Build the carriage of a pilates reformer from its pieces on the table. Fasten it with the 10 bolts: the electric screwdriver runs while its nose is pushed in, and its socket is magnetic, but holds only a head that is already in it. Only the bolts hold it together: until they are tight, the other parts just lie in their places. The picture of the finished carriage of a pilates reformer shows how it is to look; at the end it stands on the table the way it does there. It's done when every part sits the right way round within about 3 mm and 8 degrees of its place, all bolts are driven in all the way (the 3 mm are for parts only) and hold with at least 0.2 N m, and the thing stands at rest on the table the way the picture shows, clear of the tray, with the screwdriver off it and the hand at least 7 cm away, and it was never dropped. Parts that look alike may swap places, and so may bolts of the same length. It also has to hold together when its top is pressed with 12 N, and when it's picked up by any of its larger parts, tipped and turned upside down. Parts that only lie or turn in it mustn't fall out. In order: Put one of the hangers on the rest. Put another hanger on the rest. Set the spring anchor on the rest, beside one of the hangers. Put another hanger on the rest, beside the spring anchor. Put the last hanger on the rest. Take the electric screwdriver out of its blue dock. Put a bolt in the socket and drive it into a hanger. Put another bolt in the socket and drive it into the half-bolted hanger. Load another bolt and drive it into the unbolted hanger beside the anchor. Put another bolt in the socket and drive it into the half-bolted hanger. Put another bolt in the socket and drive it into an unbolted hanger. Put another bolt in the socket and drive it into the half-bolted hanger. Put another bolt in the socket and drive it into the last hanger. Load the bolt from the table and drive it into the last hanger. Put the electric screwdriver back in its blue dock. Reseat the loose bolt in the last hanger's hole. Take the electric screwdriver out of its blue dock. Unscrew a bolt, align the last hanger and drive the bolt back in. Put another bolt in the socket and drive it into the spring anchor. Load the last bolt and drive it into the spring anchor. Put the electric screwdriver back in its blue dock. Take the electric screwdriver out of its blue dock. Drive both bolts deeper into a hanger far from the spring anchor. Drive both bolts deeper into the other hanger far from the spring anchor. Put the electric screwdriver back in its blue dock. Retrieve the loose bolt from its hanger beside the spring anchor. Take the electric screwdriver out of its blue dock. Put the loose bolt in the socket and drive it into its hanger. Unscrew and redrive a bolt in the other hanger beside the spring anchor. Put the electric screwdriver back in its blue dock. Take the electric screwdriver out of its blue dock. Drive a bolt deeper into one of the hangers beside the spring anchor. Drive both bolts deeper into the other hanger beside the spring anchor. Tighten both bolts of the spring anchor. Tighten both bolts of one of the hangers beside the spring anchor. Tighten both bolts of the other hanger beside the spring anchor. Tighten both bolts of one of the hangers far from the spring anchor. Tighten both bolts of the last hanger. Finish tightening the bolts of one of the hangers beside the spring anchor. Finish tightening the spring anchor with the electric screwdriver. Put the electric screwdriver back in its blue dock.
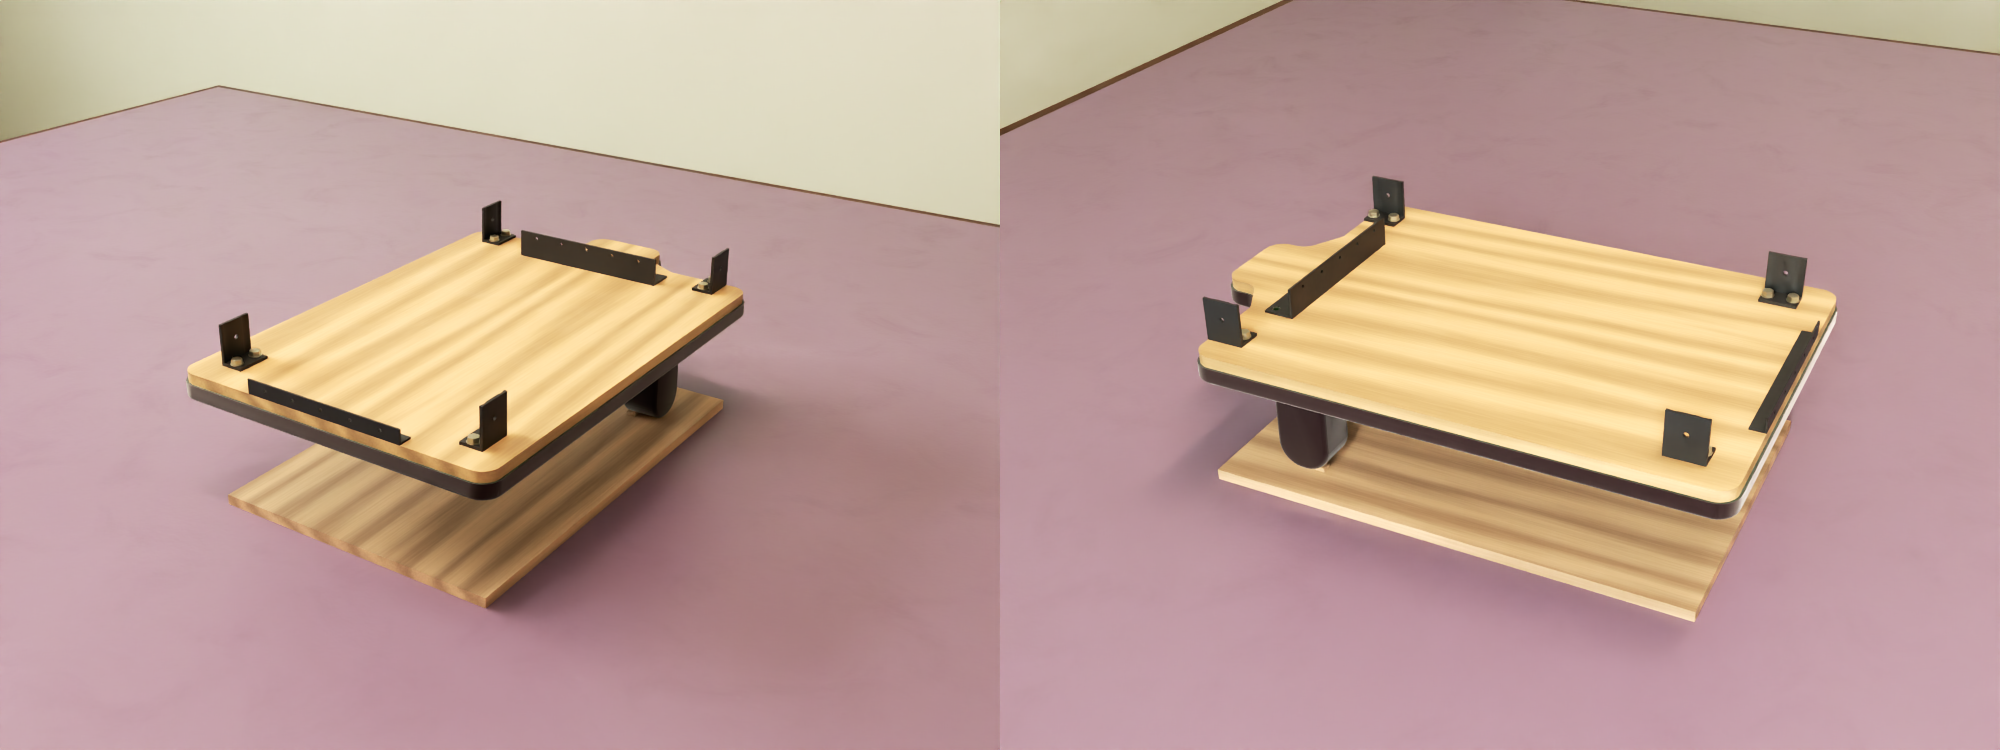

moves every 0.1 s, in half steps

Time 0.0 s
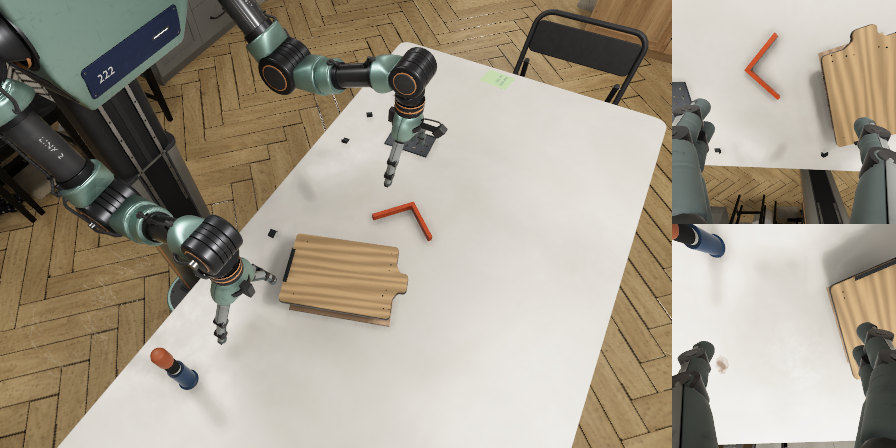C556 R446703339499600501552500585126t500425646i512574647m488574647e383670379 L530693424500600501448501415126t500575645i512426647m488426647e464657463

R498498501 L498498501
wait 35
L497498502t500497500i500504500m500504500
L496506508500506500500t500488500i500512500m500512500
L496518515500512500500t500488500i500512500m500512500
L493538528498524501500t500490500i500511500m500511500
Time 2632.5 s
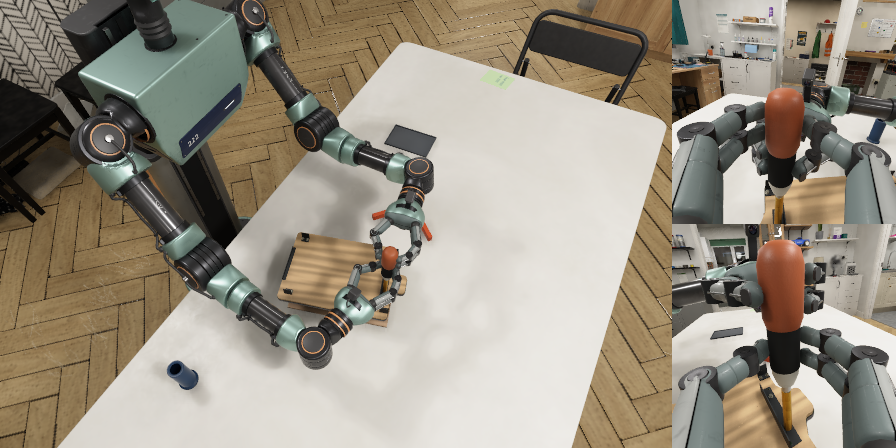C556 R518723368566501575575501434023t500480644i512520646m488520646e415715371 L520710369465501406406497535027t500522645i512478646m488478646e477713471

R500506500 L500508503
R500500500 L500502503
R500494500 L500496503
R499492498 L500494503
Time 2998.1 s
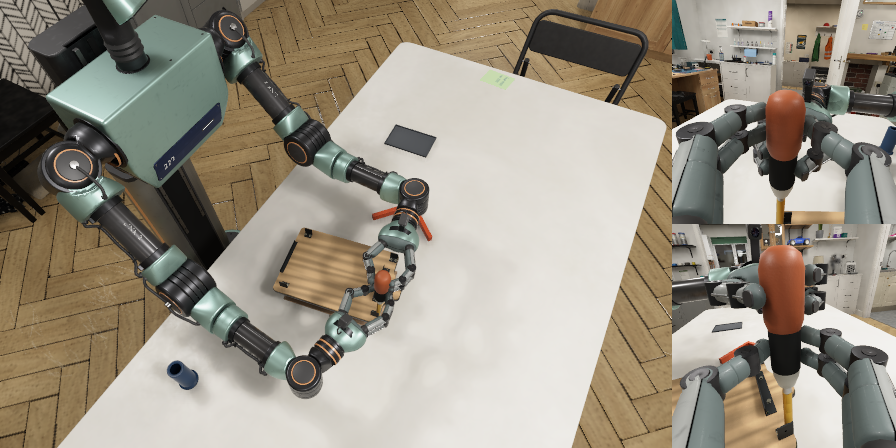C556 R513723354566502575575501434023t500481644i512520646m488520647e410712355 L516711355465499407407499535027t500523645i512479645m488479645e471710456

R500490500 L498488501t500467485i500525490
R498490501t500532483 L497490502m500525489
L497492502
Lt500468485
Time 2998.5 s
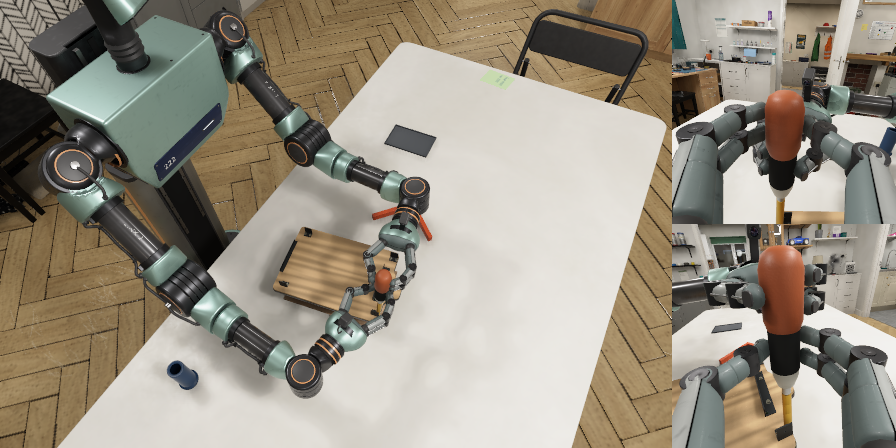C556 R514722354566502575575501434023t500480645i512520646m488520647e410713355 L516710355464499407407498536027t500523645i512478645m488479645e471710456

Li500526489
hold
hold
hold
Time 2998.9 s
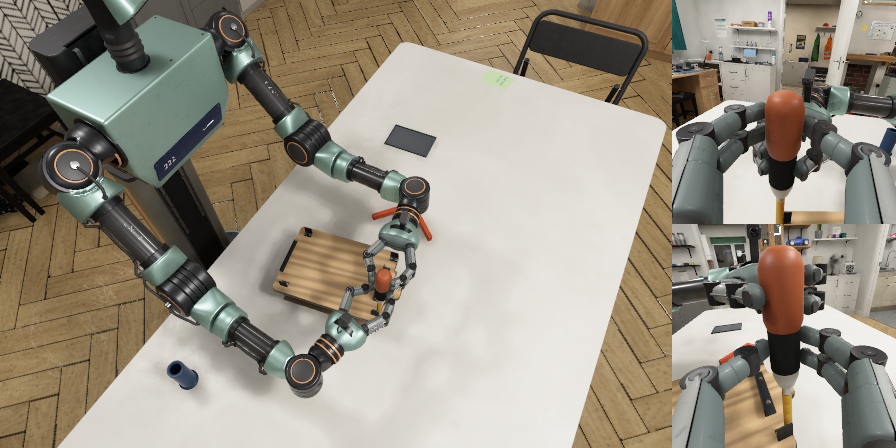C556 R514721354566502575575501434023t500481645i512520646m488520647e410713355 L516709355464499407407499536027t500523645i512478645m488479645e471710456

hold
hold
R498500501500500500500t500524489i500479492m500479492
R500498500500494500500t500509497i500493498m500492498 L497498502500494500500
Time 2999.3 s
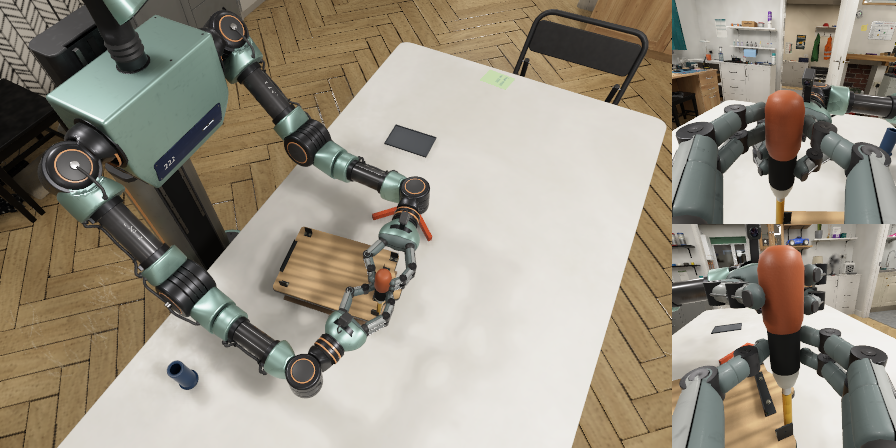C556 R514721354566502575575501434023t500480645i512520646m488520647e410712355 L516709355464499407407499536027t500523645i512478645m488479645e471710456

R500498500500488500500t500499500i500501500m500501500 L495496504500488500500
R498496501500490500500t500498500i500502500m500502500 L495496504500488500500
Rt500498500i500504500m500504500 L497494502
R498494501t500497500i500504500m500504500 L498494501
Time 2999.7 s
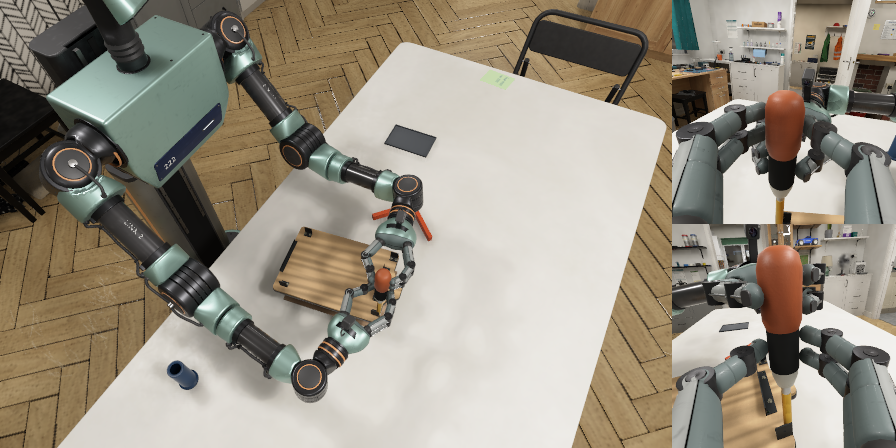C556 R514721353562501579579501438028t500477645i512522647m488522647e413708353 L516709355470499405405498530027t500523645i512479645m488479645e467714457

Rt500492500i500508500m500508500 L498492501
R497492502t500491500
Rt500495500 L500490503
R495492504
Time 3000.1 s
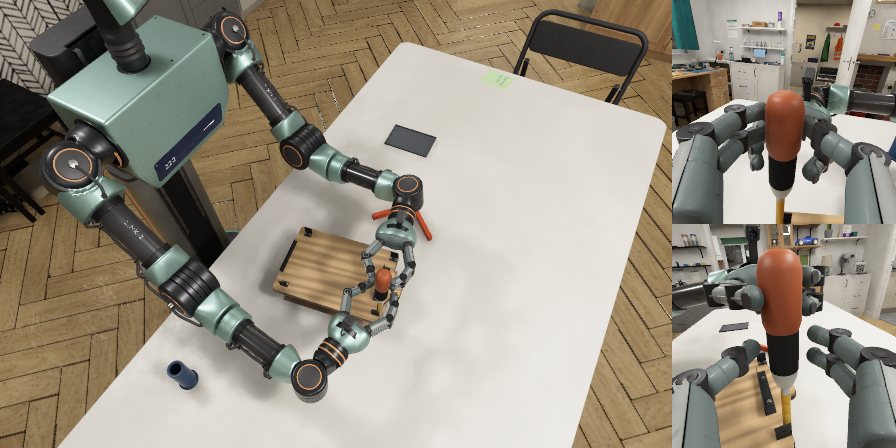C556 R514721353562502579579501438044t500469645i512530647m488529647e413708353 L516709355470499405405498530027t500523645i512479645m488479645e468714457

L497488502
R498492504 L497492502
R498494504 L497494502
R500492503500502500500 L500492503500504500500
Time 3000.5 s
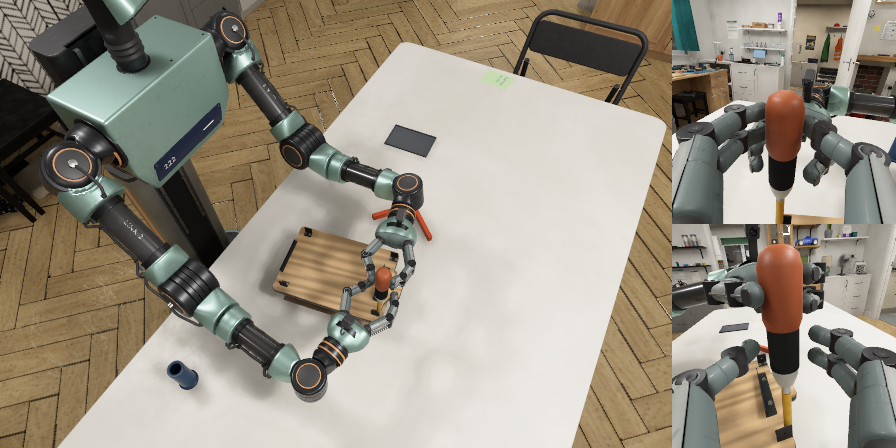C556 R514720353562502579579501438044t500469645i512530647m488530647e413708353 L516708355470499405405499530027t500523645i512479645m488479645e468714457

R497492502500506500500 L500492503500508500500
R497492502500508500500 L498490501498508501500
R495492504500508500500 L497490502499508498500
R495492504500506500500 Lm500525490
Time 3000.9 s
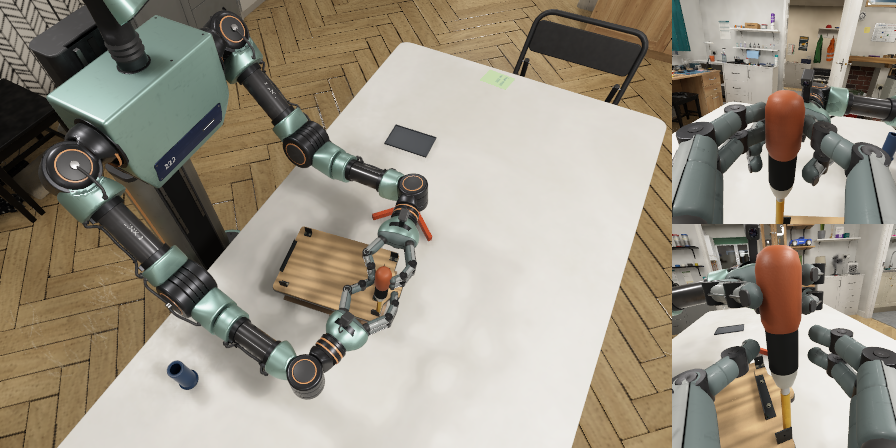C556 R514719353565502576576501435044t500469645i512530647m488530647e410712355 L516707355465498406406499535027t500523645i512479645m488479645e470711456

L500494503500502500500
hold
hold
L497496502
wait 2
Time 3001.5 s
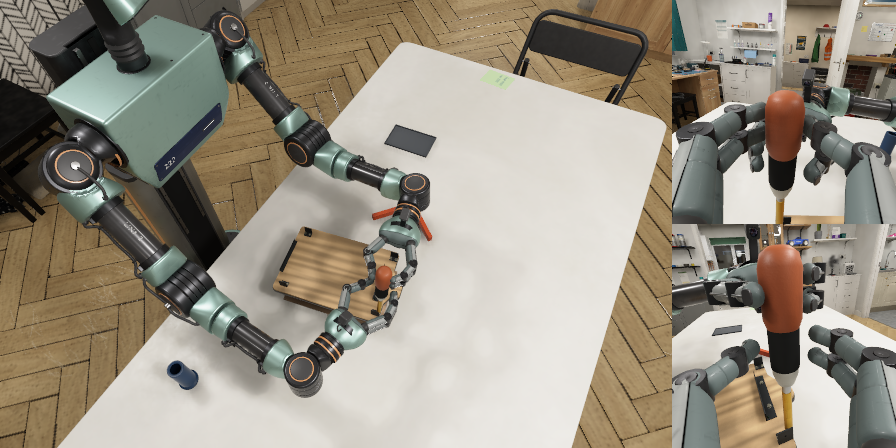C556 R514718353566502575575501434044t500469645i512530647m488530647e409713355 L516706355464499407407498536027t500523645i512479645m488479645e471710456

hold
hold
hold
hold
hold
hold
hold
hold
hold
hold
hold
hold
hold
hold
hold
hold
hold
hold
hold
hold
hold
Li500525490
Lt500467484
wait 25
R500500503 L497498502
R498502504 L497500502
R496502505497500500500 L497502502
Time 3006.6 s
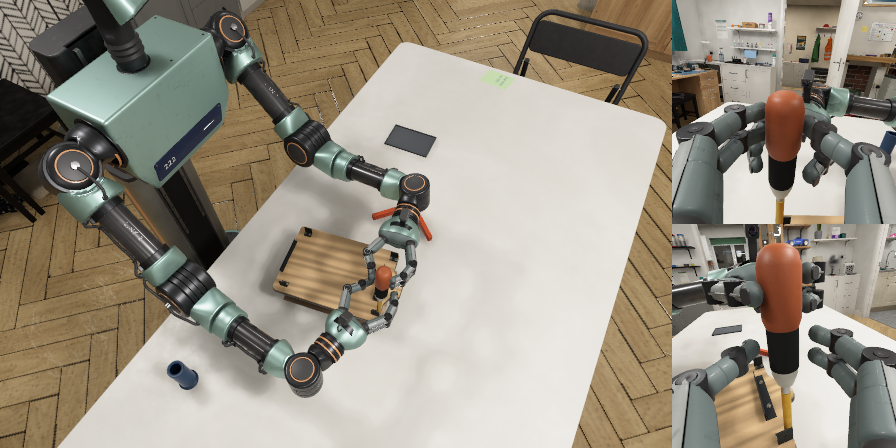C556 R514719354566502575575501434044t500469645i512530647m488530647e410713355 L516707355464499407407498536027t500522645i512478645m488479645e471710456

R496502505 L497502502
L497502502
R497502502 L497502502
R497502502
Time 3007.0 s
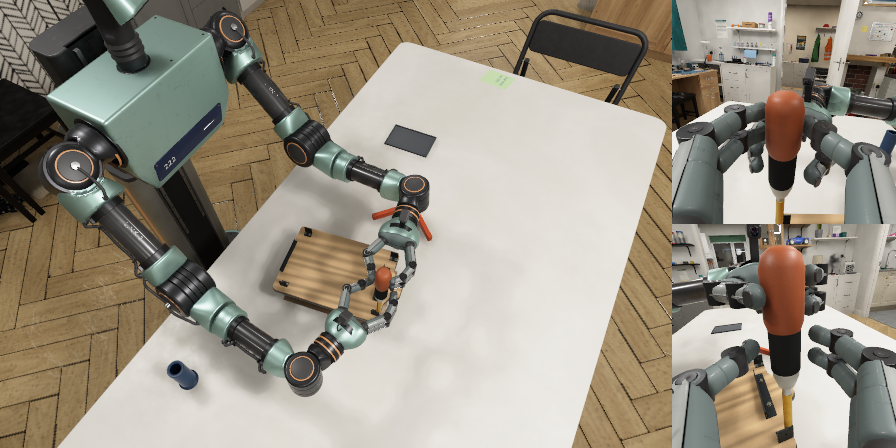C556 R514720354566502575575500434044t500469645i512530647m488530647e409713355 L516708355464499407407498536027t500522645i512478645m488479645e471711456

R497504502 L498502504
R498502501t500504501i500495500m500494500 L500502503
R500500503
R498498504t500505500i500495500m500494500 L498498501
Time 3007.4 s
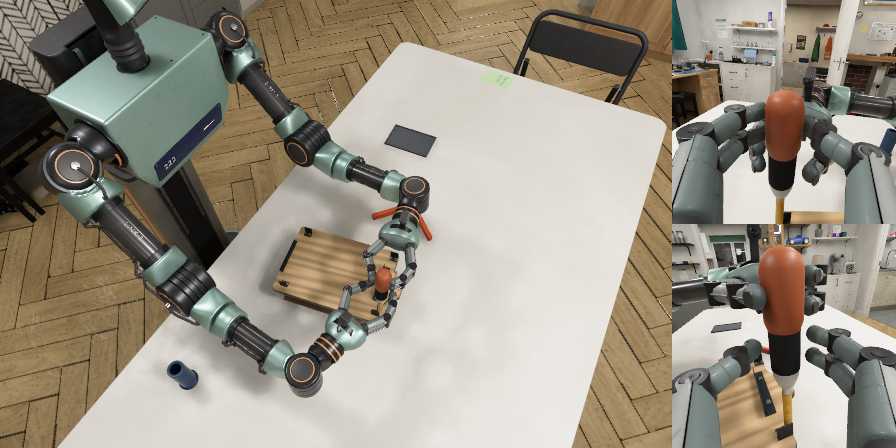C556 R514721354566502575575500434038t500471646i512527647m488526647e409713355 L516709355464499407407498536027t500522645i512478645m488479645e471710456

Rt500506500i500495500m500494500
Rt500506500i500495500m500494500
Rt500506500i500495500m500497500
Rt500506500i500499500m500500499 L497496502
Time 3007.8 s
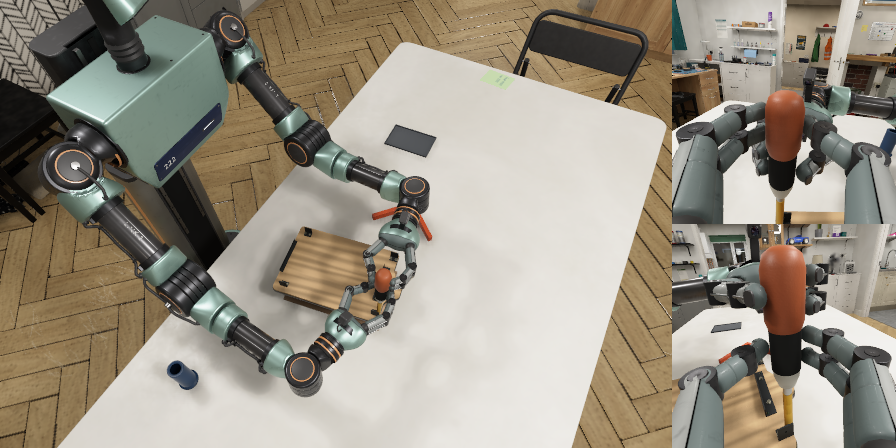C556 R514721354566503575575500434028t500478646i512523647m488522647e409713355 L516709355464499407407498536027t500523645i512478645m488479645e471710456

R497498502t500506499m500500499
Rt500511496i500490497m500489497
Rt500523489i500479492m500478492
Rt500533481i500471487m500470487
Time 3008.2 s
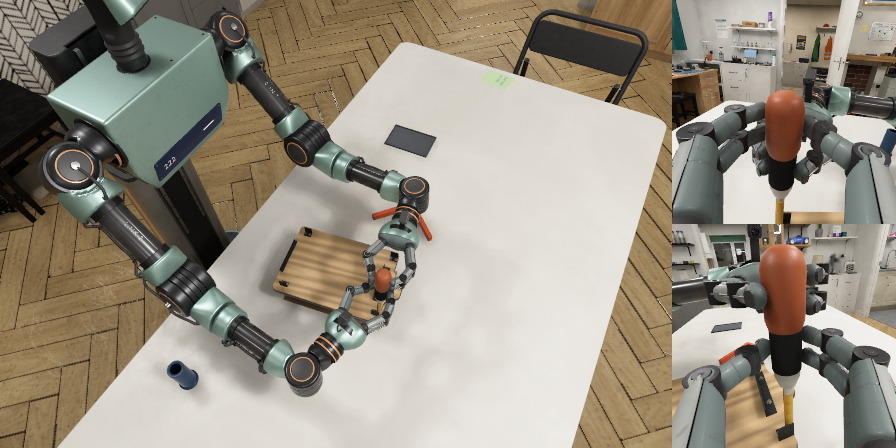C556 R514721354566502575575500434024t500481645i512522647m488521647e409713355 L516709355464499407407498536027t500522645i512478645m488479645e471710456

Ri500472488m500471488
hold
hold
hold
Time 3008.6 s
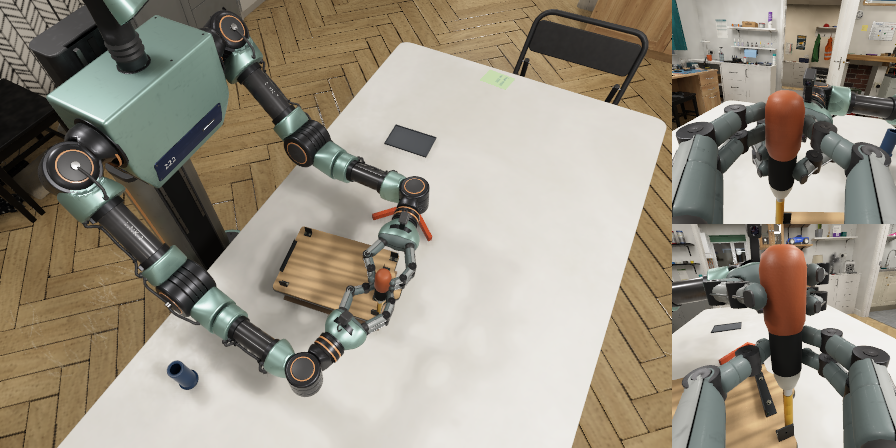C556 R514721354566503575575500434023t500482645i512521646m488521646e409713355 L516709355465499407407498535027t500523645i512478645m488479645e471710456

hold
hold
hold
hold
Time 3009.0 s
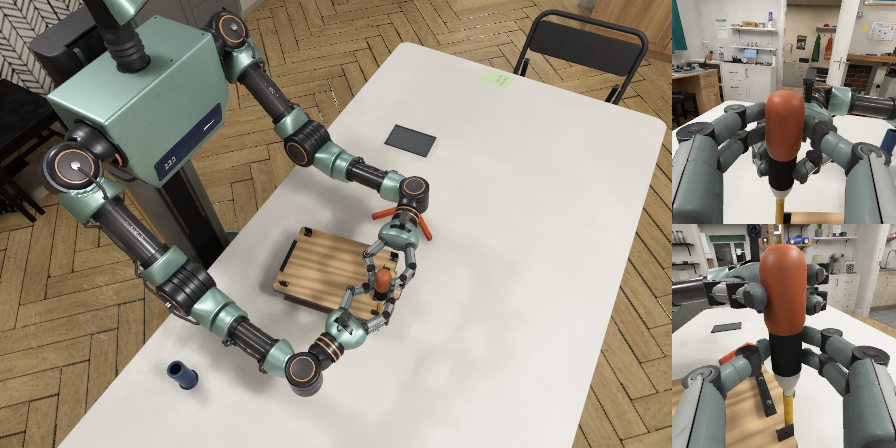C556 R514721354566503575575500434023t500482645i512521646m488521646e409713356 L516709355465499406407498535027t500523645i512478645m488479645e471711456

hold
hold
hold
hold
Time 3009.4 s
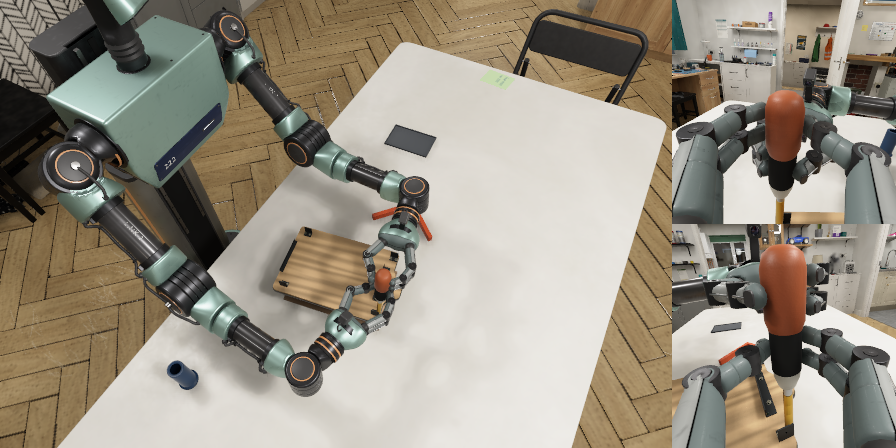C556 R514721354566502575575500434023t500482645i512521646m488521646e409713356 L516709355465499406407498535027t500523645i512478645m488479645e471711456

hold
hold
hold
hold
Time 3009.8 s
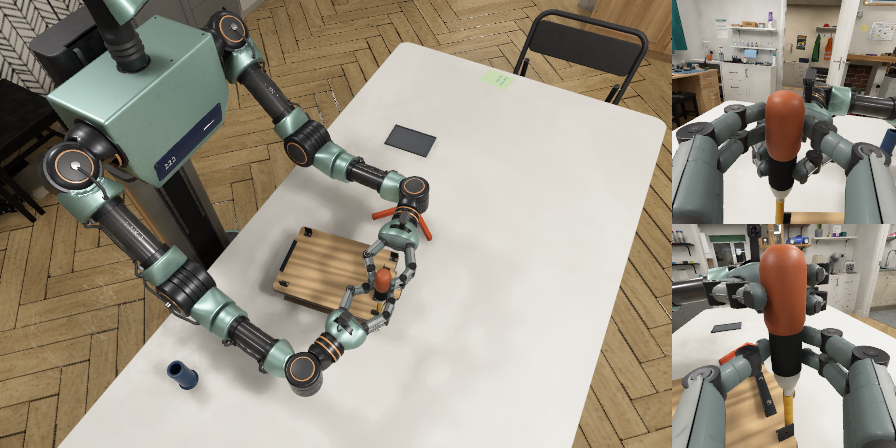C556 R514721354566502575575500434023t500482645i512521646m488521646e409713356 L516709355465499406407498535027t500523645i512478645m488479645e471711456

hold
hold
hold
hold
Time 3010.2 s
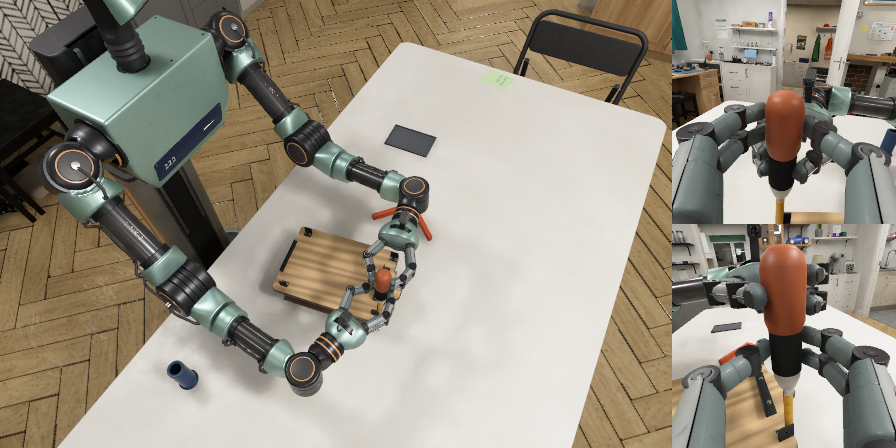C556 R514721354566502575575500434023t500482645i512521646m488521646e409713356 L516709355465499406407498535027t500523645i512478645m488479645e471711456

hold
hold
hold
hold
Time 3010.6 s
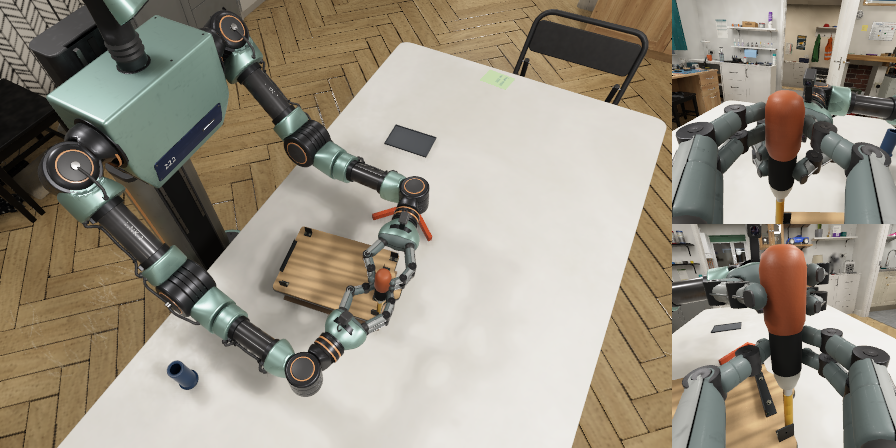C556 R514721354566502575575500434023t500482645i512521646m488521646e409713356 L516709355465499406407498535027t500523645i512478645m488479645e471711456

hold
hold
hold
hold
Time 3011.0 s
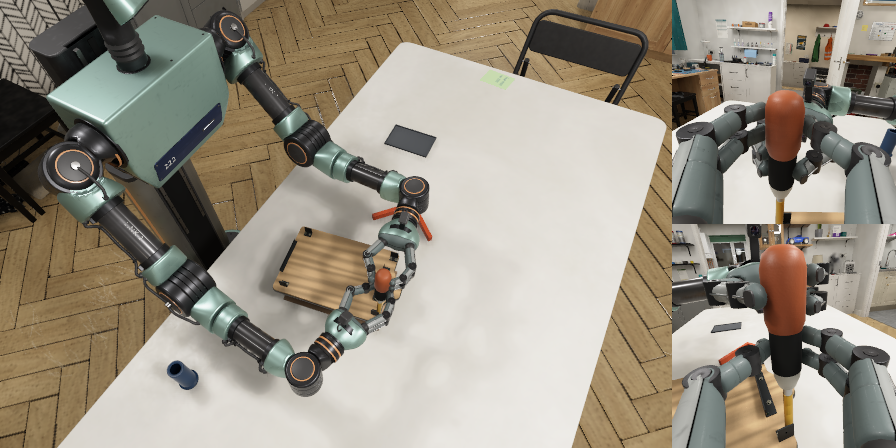C556 R514721354566502575575500434023t500482645i512521646m488521646e409713356 L516709355465499406407498535027t500523645i512478645m488479645e471711456

hold
hold
hold
hold
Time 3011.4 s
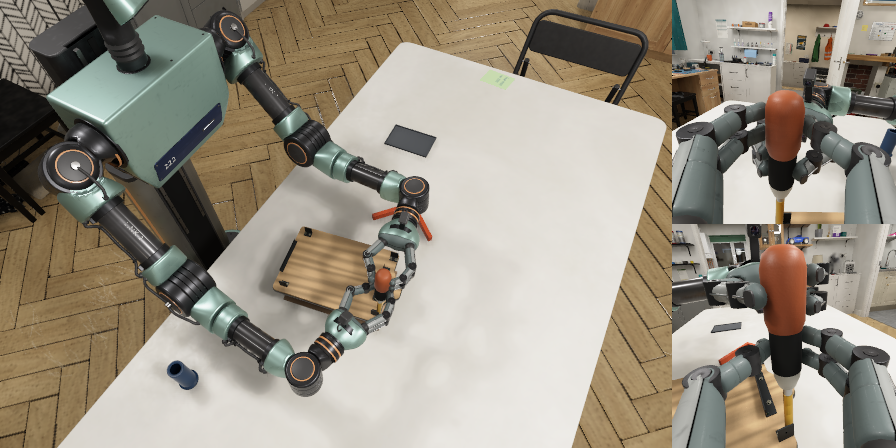C556 R514721354566502575575500434023t500482645i512521646m488521646e409713356 L516709355465499406407498535027t500523645i512478645m488479645e471711456

hold
hold
hold
hold
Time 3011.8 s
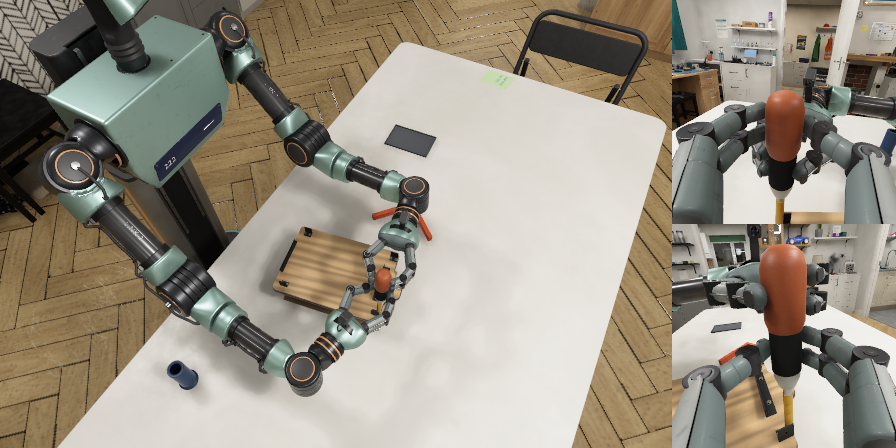C556 R514721354566502575575500434023t500482645i512521646m488521646e409713356 L516709355465499406407498535027t500523645i512478645m488479645e471711456

hold
hold
Lt500467483
hold
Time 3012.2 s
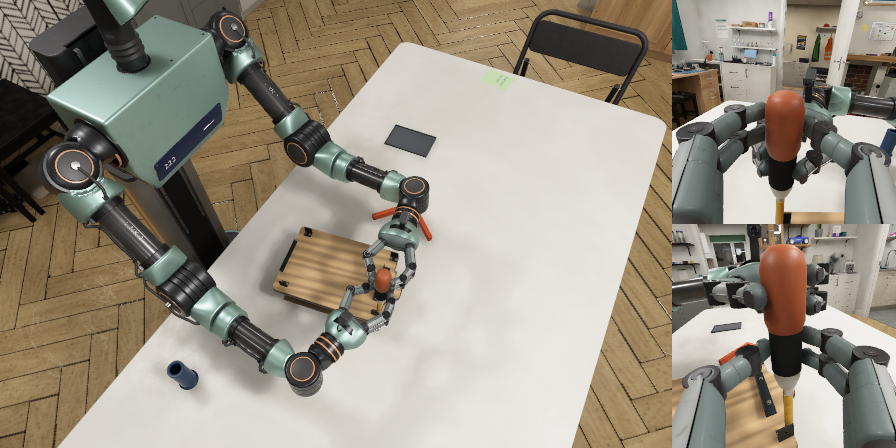C556 R514721354566502575575500434023t500482645i512521646m488521646e409713356 L516709355465499406407498535027t500523645i512478645m488479645e471711456

hold
Lm500524491
hold
hold
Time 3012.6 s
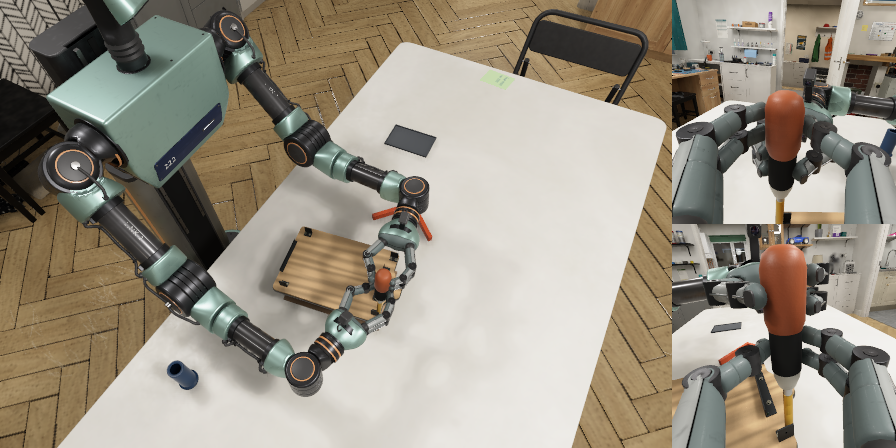C556 R514721354566503575575500434023t500482645i512521646m488521646e409713356 L516709355465499406407498535027t500522645i512478645m488478645e471711456

hold
hold
hold
hold
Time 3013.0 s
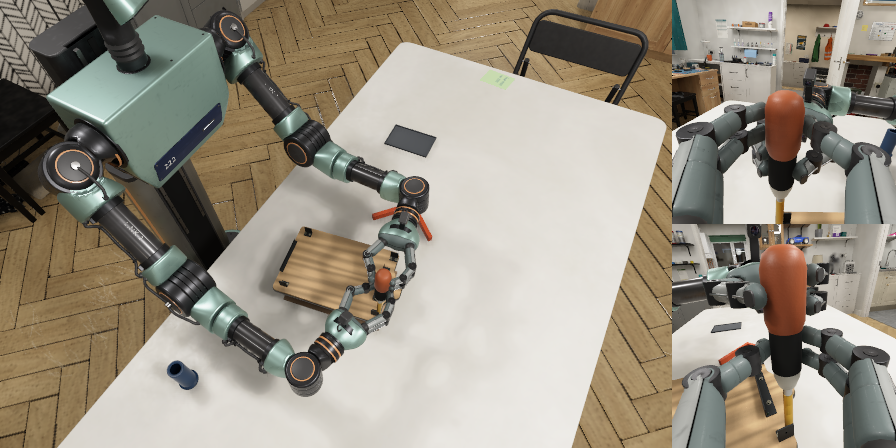C556 R514721354566503575575500434023t500482645i512521646m488521646e409713356 L516709355465499406406498535027t500522645i512478645m488478645e471711456

hold
hold
R496502501 L498500504
R496506501 L498504504
